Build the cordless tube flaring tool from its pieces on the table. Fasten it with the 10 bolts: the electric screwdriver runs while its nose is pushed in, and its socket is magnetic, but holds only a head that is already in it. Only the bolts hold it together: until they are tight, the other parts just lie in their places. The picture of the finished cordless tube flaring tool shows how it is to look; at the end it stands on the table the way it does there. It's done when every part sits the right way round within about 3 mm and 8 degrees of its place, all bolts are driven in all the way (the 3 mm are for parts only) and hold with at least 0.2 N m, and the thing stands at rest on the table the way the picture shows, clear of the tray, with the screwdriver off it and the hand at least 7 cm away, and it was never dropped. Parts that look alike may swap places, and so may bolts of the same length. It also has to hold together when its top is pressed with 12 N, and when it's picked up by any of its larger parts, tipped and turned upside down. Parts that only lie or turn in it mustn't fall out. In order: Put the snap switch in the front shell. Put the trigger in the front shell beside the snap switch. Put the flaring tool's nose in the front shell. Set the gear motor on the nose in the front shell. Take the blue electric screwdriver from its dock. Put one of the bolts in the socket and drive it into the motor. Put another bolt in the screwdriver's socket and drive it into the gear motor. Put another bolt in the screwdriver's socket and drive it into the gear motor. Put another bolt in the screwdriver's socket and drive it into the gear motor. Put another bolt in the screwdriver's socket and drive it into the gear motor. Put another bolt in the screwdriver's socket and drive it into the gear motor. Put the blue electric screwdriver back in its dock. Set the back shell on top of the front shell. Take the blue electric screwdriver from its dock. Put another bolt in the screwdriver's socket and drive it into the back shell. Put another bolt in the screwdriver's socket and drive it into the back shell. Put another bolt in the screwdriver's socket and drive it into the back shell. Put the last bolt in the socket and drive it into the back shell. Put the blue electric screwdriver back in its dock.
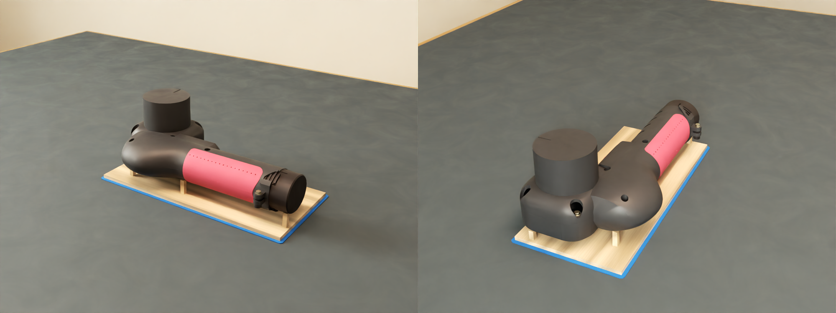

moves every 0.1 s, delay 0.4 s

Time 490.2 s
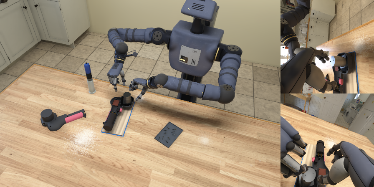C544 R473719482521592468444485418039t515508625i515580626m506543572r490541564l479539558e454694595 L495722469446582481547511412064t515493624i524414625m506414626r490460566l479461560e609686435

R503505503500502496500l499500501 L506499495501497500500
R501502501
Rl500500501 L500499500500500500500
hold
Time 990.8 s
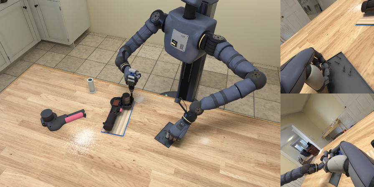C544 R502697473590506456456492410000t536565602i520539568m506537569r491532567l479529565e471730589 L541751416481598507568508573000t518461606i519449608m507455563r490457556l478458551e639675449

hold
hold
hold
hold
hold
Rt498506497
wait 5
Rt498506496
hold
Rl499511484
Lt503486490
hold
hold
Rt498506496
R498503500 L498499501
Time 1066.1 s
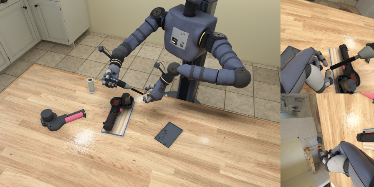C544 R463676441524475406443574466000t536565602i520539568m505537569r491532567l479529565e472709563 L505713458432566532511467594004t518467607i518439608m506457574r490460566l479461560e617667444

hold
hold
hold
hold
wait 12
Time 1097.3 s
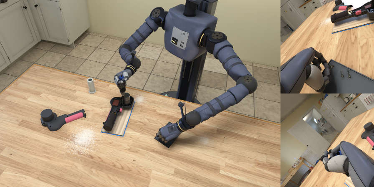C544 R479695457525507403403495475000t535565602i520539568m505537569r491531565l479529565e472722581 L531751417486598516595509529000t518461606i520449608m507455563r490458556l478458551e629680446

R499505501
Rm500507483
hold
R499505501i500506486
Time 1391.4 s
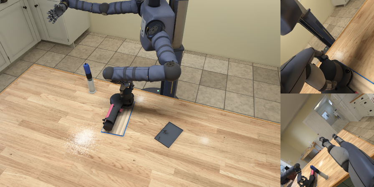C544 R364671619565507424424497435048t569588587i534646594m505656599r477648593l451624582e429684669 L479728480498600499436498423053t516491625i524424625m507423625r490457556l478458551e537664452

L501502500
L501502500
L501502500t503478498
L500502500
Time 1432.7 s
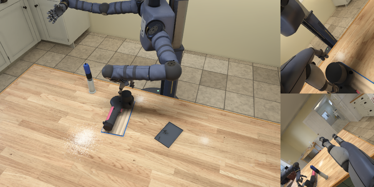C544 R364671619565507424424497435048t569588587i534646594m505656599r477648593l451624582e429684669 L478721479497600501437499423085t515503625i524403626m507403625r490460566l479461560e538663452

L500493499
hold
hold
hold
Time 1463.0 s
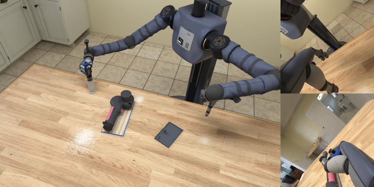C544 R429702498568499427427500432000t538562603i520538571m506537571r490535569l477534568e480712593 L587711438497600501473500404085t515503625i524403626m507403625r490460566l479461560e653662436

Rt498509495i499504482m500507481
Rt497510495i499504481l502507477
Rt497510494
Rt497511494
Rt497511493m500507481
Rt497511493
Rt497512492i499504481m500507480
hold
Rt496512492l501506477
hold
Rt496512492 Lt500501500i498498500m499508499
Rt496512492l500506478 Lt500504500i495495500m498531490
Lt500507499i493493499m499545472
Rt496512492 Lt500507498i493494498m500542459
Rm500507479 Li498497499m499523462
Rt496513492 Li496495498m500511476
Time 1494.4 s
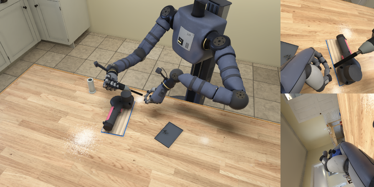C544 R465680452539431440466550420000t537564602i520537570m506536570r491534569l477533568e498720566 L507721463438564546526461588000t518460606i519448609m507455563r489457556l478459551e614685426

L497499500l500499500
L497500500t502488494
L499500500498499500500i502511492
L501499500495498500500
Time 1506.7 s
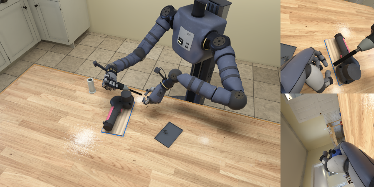C544 R463679451539431440466550420000t537564602i520537570m506536570r490534569l477532568e497720565 L506721464442565549531462587003t518466607i518440608m506457575r490459566l479460559e613686426

R477490496517509502500 L499514507489533498500
R478492498515511501500l500506478e474463514 L500515507489533500500
R480493500512512500500m500507480 L501514507488534501500
R483494502509511499500r500508478 L501514507488534503500
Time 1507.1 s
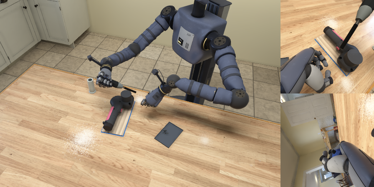C544 R456675448540444428460560431000t537564602i520537570m505536570r490534569l477532568e488711566 L507728466468575558562470572003t518466607i518440608m506457575r490459566l479460559e613683425

R487495502507509498500 L501516508489534504500
R491496501505507498500r500508477l501506478 L501516508490533505500
R494496500504505499500r500508478 L502515507490533506500
R497497499 L503515507491534508500
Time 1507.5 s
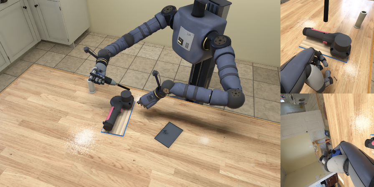C544 R445673447526461412448571453000t537564602i520537570m505536570r490534569l477532568e476694573 L508735469500586551593481532003t518466607i518440608m506457575r490459566l479460559e607683425

L503515507493534509500e489506503
L503515506494532509500
Rm501508480 L502514505495530510500
Rr499508478 L502513505496526509500
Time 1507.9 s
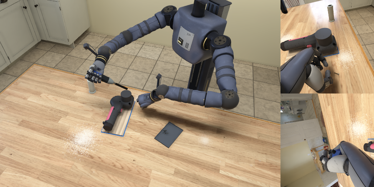C544 R442672447519465408445574460000t537564602i520537570m505536570r491534569l477532567e475691573 L509743471514593534598492484003t518466607i518440608m506457575r490459566l479460559e602686426

L502510504497521507500
L502507503498515505500
Rl502507478 L501503502499510503500
L501502501499505501500
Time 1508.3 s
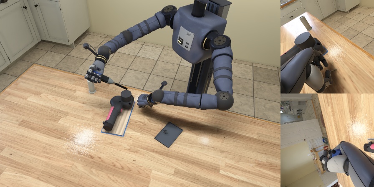C544 R442672447519465408446574460000t537564602i520537570m506536570r491534569l477532568e475691573 L509749473513597521582501443003t518466607i518440608m506457575r490459566l479460559e598690428

hold
Rm500508480
hold
hold
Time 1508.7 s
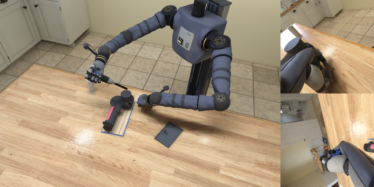C544 R442672447519465408446574460000t537564602i520537570m506536570r490534569l477532568e475691573 L510751474511598517571504430003t518466607i518440608m506457575r490459566l479460559e596692429

Rl501506478
hold
hold
Rl500506478
hold
hold
hold
hold
Rl501507478
hold
Rr500508478
Ri501505482
hold
hold
hold
Rm499508481
hold
hold
hold
hold
Rm500508481
hold
Rl501507478
Ri500505482
hold
hold
hold
Rr499508478
hold
hold
hold
hold
Rm501508481
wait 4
Rl501506478
Rm500508481
hold
L501500500500497500500
L501500500500492500500
L501501500500486500500
L501502500500481500500
L502502500499477500500
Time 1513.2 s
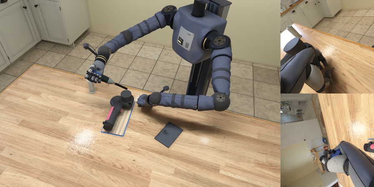C544 R442672447519465408446574460000t537564602i520537570m506536570r490534569l477532568e475691573 L510752474511598516571504430003t518466607i518440608m506457575r490459566l479460559e596692429

Rr500508478 L502502500499476500500e514494496
L502502500500475500500
L501502501500475500500
L502502501500475500500
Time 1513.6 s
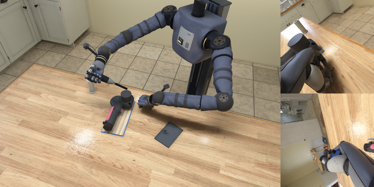C544 R442672447519465408446574460000t537564602i520537570m506536570r490534569l477532568e475691573 L510752473507598518586503449003t518466607i518440608m506457575r490459566l479460559e602691428

L502502500500474501500
L502502499500474500500
L501502500500474500500
L501502500499475500500
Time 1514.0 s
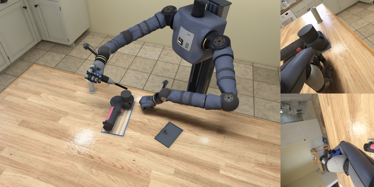C544 R442672447519465408446574460000t537564602i520537570m506536570r491534569l477532568e475691573 L510753474502598519598503480003t518466607i518440608m506457575r490459566l479460559e606691428

R500499501 L501502500499475500500
L501502499500475500500
Rm499508481 L501502500500477500500
L501503501499482500500
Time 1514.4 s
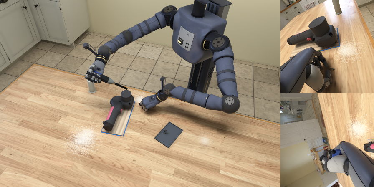C544 R442672447519465408446574460000t537564602i520537570m506536570r491534569l477532568e475691573 L511754473493598519597503523003t518466607i518440608m506457575r490459566l479460559e608699431

L501505501499487500500e492509506
L500507501500493500500
L499508500
Rm500508481 L500506501
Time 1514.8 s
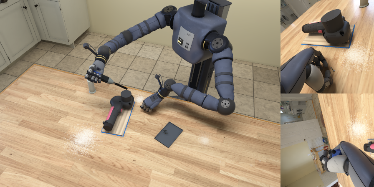C544 R442672447519465408446574460000t537564602i520537570m505536570r491534569l477532568e475691573 L511755473487598515583503556003t518466607i518440608m506457575r490459566l479460559e606707435

hold
Rr499508478 L500504500t500501501
hold
hold
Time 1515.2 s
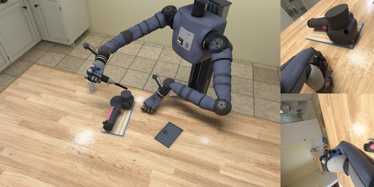C544 R442672447519465408446574460000t537564602i520537570m505536570r491534569l477532568e475691573 L511758473485598514578503563003t517466606i518440608m506457575r490459566l479460559e604708436

Li499500500
Lt500496501i500505500
L501503500
hold
Li501505500
Rm501508481 Li501505500
Lt500502500i500502499
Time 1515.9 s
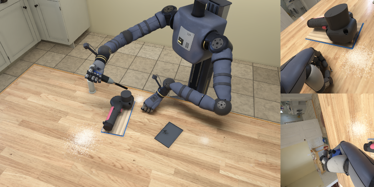C544 R442672447519465408446574460000t537564602i520537570m505536570r490534569l477532568e475691573 L511758473485598514578503563001t517465606i518442608m506457574r490459566l479460559e604708436

L500503500t501496498i501505497m500500499r500500499
Lt501490495i502509494m501500497r500500497l500500498
Lt502486493i503512492
Rm500508481 Lm500500497r500500497l501500497
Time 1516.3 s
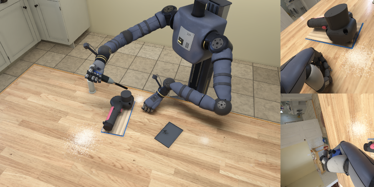C544 R442672447519465408446574460000t537564602i520537570m506536570r490534569l477532568e475691573 L511758473485598514578503563000t518463606i519447608m506457574r490459566l479460559e604708436

Ri500505481 L500499499i502510494m500500497r500500497
L500495499t502488494m500500497l501499498
L501490500m500500497r500500497l500500498
Rr500508478 L502487501t501487493i502511493m500500497l500500498
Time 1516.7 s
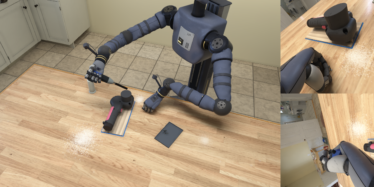C544 R442672447519465408446574460000t537564602i520537570m506536570r490534569l477532568e475691573 L511758473485598514578503563000t518461604i520450606m507457572r490459563l479460557e604709436

L501488501m500500497r500499497l500500498
L500490500t502487493m500500497r500499497l500499498
L500493500t502486492m500500497l500499498
Lm500499498r499499498
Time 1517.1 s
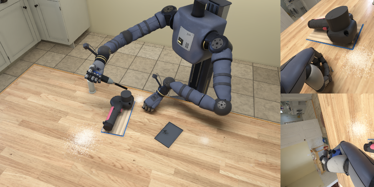C544 R442672447519465408446574460000t537564602i520537570m506536570r491534569l477532568e475691573 L512755473485598514578503563000t518461605i520450606m507457567r490459559l479460554e604707435

Lm500499498l500499499
Lm500499499r499499499l500499499
Lm500499499r500499499
Ri500505482
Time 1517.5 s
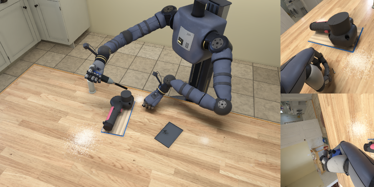C544 R442672447519465408446574460000t537564602i520537570m506536570r491534569l477532568e475691573 L512752473485598514578503563000t518460606i520450607m507456564r490458557l479459552e604706435

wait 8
Rm499508481r499508478
hold
hold
hold
Rm500508481
hold
hold
Ri501505482
hold
L501495500
L501489500
L502491500t502489494i502509494m500500502r500500501l500500501
L503497501t501497497i500500498m500501505r500503503
L504504501t500504500i499492500m500502510r500502506l501503505
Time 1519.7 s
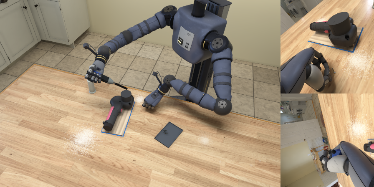C544 R442672447519465408446574460000t537564602i520537570m505536570r490534569l477532568e475691573 L512752473485598514578503563000t518460606i520450607m507455563r490457556l478458551e604706435

L504508502t500506501i499490501m500501506r500502509l501502505
Rm501508481r500508478l500506478 L503507501l500501503
Li499496501m500500502l500500502
Ri500505482 Ll500500502
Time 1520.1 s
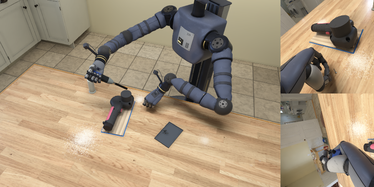C544 R442672447519465408446574460000t537564602i520537570m505536570r490534569l477532568e475691573 L513749473485598513578503563000t518460605i519449606m507456566r490459557l478458552e604705434

L501500501
Lm499500502l500500502
Rm500508481l501507478
hold
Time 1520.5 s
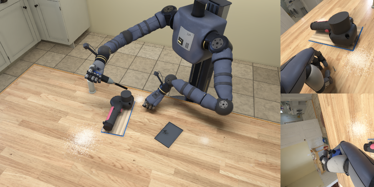C544 R442672447519465408446574460000t537564602i520537570m506536570r491534569l477532567e475691573 L513751473485598514578503563002t517466607i518440608m507457572r490460566l478460557e605706435

hold
Ll501501501
hold
hold
Rl501507478
hold
hold
hold
hold
hold
hold
hold
Rr499508478
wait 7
Rm499508481
hold
hold
Rl501506478
Rm500508481
hold
hold
hold
hold
hold
Rr500508478
hold
hold
hold
hold
Rm501508481 L500500500500501500500
L500500500500505500500
L499500500500510500500
L498501501500516500500e506486492
L498501501500521500500
Rm500508481 L498501500500523500500
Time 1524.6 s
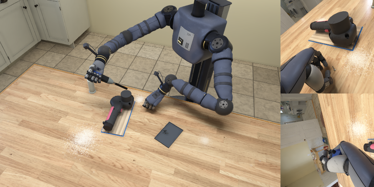C544 R442672447519465408446574460000t537564602i520537570m505536570r491534569l477532568e475691573 L513752474485598514578503562003t517466607i518440608m506457574r490460566l479461560e605706435

L498502501500525500500
L498502501500525500500
L498502500501525500500
L497502501501525500500
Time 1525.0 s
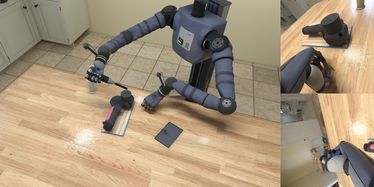C544 R442672447519465408446574460000t537564602i520537570m506536570r491534569l477532568e475691573 L513752474489598516590503543003t517466607i518440608m506457574r490460566l479461560e608701432

L497502501500524501500
L497502501500525501500
L498502501500525500500
L498502502500525500500
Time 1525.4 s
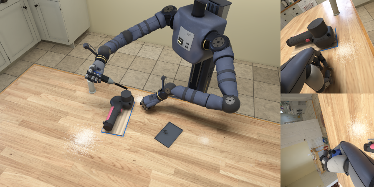C544 R442672447519465408446574460000t537564602i520537570m506536570r491534569l477532568e475691573 L512753474497598519600502506003t517466607i518440608m506457574r490460566l479461560e609695429

L498502503500524500500
Rr499508478 L498501502501523500500
L498501501501521500500
L499504502500516500500
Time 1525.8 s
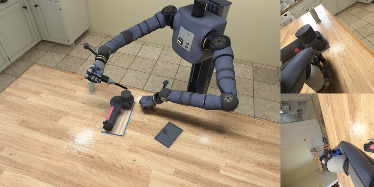C544 R442672447519465408446574460000t537564602i520537570m506536570r491534569l477532568e475691573 L511755475504598519594503465003t517466607i518440608m506457574r490460566l479461560e602690428

L500506502500510500500
L500508500500505500500e495501502
L500507500
L500504500
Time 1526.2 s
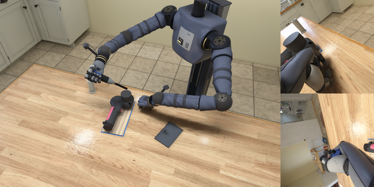C544 R442672447519465408446574460000t537564602i520537570m506536570r490534569l477532568e475691573 L509755475510598517577503436003t517466607i518440608m506457574r490460566l479461560e596692429

hold
hold
Rm499508481
hold
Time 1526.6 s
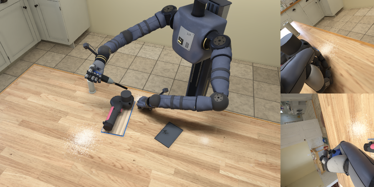C544 R442671447519465408446574460000t537564602i520537570m506536570r490534569l477532568e475690573 L509758475511598516573503431003t518466606i518440608m506457574r490460566l479461560e594693430

Lt499501501
L501504500
Rm500508481 L501505500t499499501i501503500
Lt499496501i500505500
hold
Ri501506483 Li500505500
Li500505500
Li501505500
Rr500508478
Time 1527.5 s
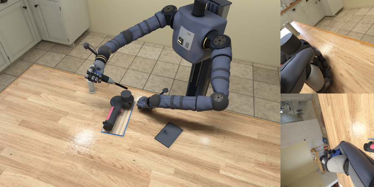C544 R442671447519465408446574460000t537564602i520537570m505536570r490534569l477532568e475691573 L509758475511598516573503431001t518466605i519442608m506457574r490460566l479461560e594693430

Lt499497500
hold
Lt499497501
Lt499496501
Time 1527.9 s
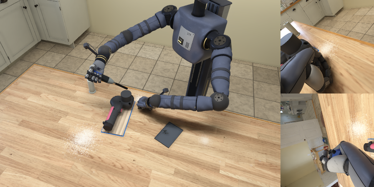C544 R442672447519465408446574460000t537564602i520537570m505536570r490534569l477532568e475691573 L509758475511598516573503431000t518464606i519447608m506457574r490460566l479461560e595693430

Ri500506483 L501502501
Rm501508481 L501498501
L500493501t500500499i500503498
L500488500t501498498i501505497m500500498r500499499l500499498
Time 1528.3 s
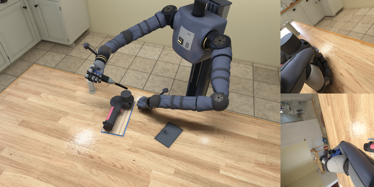C544 R442671447519465408446574460000t537564602i520537570m505536570r491534569l477532568e475691573 L509758475511598516573503431000t518463606i519448608m506457574r490460566l479461560e595693430

L501488500t501496497i501507496r500499498l500500498
L501490501m501500497r500500497l500500497
Rm500508481 Lt501494497m501500497r500500497l500500498
Lt501493497i502507496r500500497l500499498
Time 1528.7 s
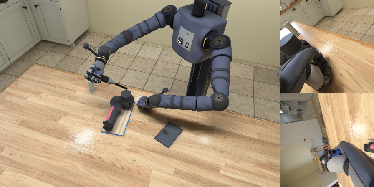C544 R442672447519465408446574460000t537564602i520537570m506536570r491534569l477532568e475691573 L510756475511598516573503431000t517461606i519448608m506457574r490460566l479461560e595692429

Lt501493496m500500498l500499498
Lt501492496i501508495m500499498r500499498
Lt501491495m500499498l500499498
Lt502490495i498508495m500499498r500499498
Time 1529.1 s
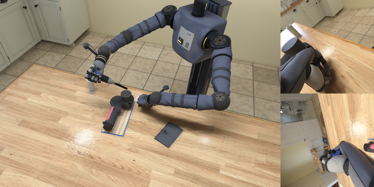C544 R442672447519465408446574460000t537564602i520537570m506536570r491534569l477532568e475691573 L510753475511598516573503431000t518462606i519449608m507457570r490460562l479461557e595691429

Lt502490494i502509493m500500498
Lt502489494i502510493
Rr499508478 Li502511492r500499499l500500499
Lt502488493m500500499
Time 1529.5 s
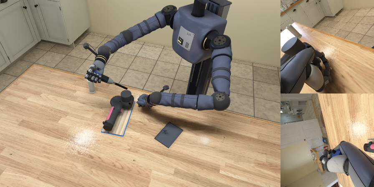C544 R442672447519465408446574460000t537564602i520537570m506536570r491534569l477532568e475691573 L510753475511598516573503431000t517461606i519449609m507456568r490459560l478459554e595691429

L500499500i502512491r500499498
Lt503487492m500499498l500500499
Lt503486492
Lt503486491i503513490l500499499
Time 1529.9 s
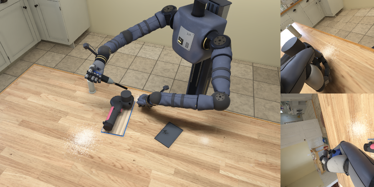C544 R442672447519465408446574460000t537564602i520537570m506536570r491534569l477532568e475691573 L510753475511598516573503431000t517461607i520449609m507456566r490458559l478459554e595691429

Lt503485491i503514490m500500499r499500499
hold
Lm500500499l501500499
Lr500499499
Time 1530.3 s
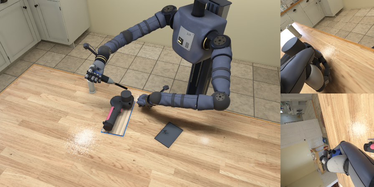C544 R442672447519465408446574460000t537564602i520537570m506536570r490534569l477532568e475691573 L510753475511598516573503431000t517461606i519449609m507455564r490457557l478459552e595691429

Ll500500499
Ri501505482m499508481
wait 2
Rm500508481
L500499500500498500500
L500497499500494499500
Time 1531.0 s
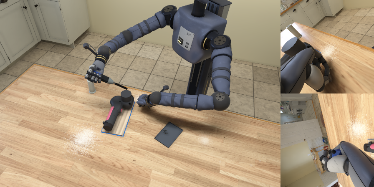C544 R442672447519465408446574460000t537564602i520537570m505536570r490534569l477532568e475691573 L510753475511598516573503431000t517461607i519449609m507455563r490457556l478458551e595691429

L499494498501490497500
L498490496502483495500
L498488495503477493500
Rr500508478 L499485494505472492500
L499484493506469491500e510485494
